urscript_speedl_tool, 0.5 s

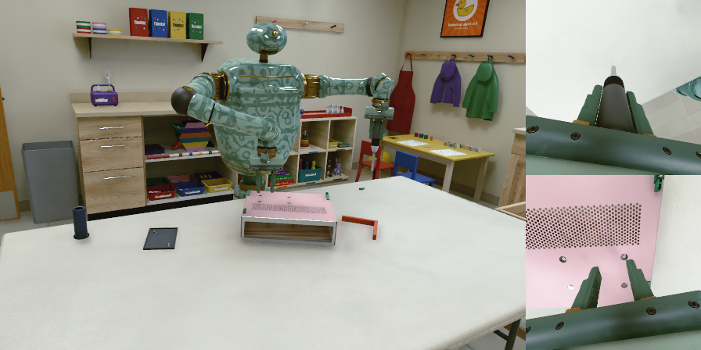R 27 456 1302, 0 100 0, -99 0 -13, 38. L 483 309 1598, 0 100 -1, -96 1 29, 33. Base. Camera 600, 1 30 95, 100 -4 0

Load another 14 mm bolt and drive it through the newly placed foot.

speedl(in_tool([0.041, 0.212, 0.013, 0.00, 0.00, 1.23]), a=5) # right
rq_move(221) # right
speedl(in_tool([0.000, 0.000, 0.000, 0.00, 0.00, 0.00]), a=5) # left
rq_move(255) # left
set_base([0.000, 0.000, 0.000])
